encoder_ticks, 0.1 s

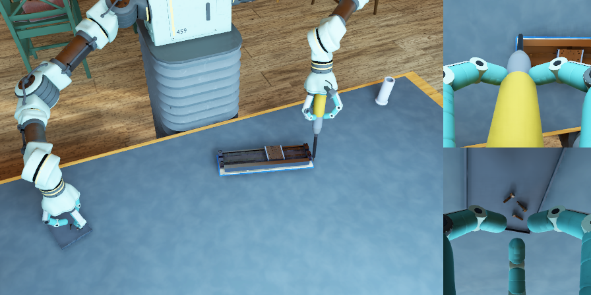R joints 55 58 -53 67 -141 106 57, 513 -516 42, 2 4 -100, -5 100 4, 24, tips 0 -20 132, 17 10 133, -18 10 133. L joints 116 48 -124 113 -114 71 -30, 522 253 195, 28 -4 -96, 25 -96 11, 24, tips 0 21 132, 17 -9 132, -17 -10 132. Torso joints 345. Base. Camera 1218 -331 986, -63 24 -73, 36 93 0
2668,2702,1449,2807,448,3253,2695,24,0,-20,132,17,10,133,-18,10,133,3369,2593,637,3332,753,2860,1703,24,0,21,132,17,-9,132,-17,-10,132,345,0,0,2048

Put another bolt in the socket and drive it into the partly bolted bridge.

2669,2699,1457,2786,416,3264,2808,25,0,-20,133,18,10,133,-18,10,133,3370,2593,637,3333,753,2861,1703,10,1,6,121,-2,6,114,-3,-2,120,345,0,0,2048
